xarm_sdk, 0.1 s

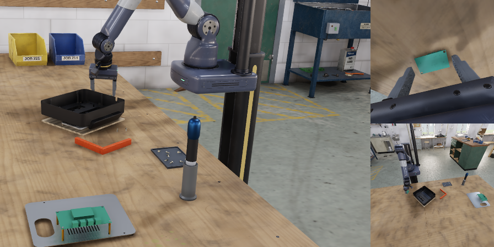R 475 -44 34, -9 -21 -97, 93 -37 0, 75. Base. Camera 1053 1991 664, -40 -85 -33, -91 40 8
arm.set_servo_cartesian([474.8, -44.2, 34.5, -180.0, 13.4, 68.3])
arm.set_gripper_position(583)
base.move(0.0, 0.0, 0.0)

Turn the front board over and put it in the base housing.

arm.set_servo_cartesian([474.3, -46.7, 26.8, -180.2, 13.4, 68.3])
arm.set_gripper_position(601)
base.move(0.1, -0.2, 0.0)
